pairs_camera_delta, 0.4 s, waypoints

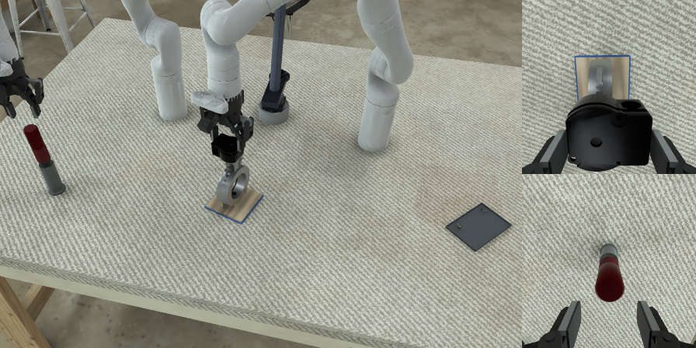R -576 -157 1163, 0 71 70, -100 2 -3, 50. L -82 -86 1179, -1 71 71, -86 -37 36, 68. Camera 989, 0 -71 -70

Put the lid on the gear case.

R: position x=+0 y=+0 z=-1 | L: position x=+0 y=+3 z=+2 grip=-8
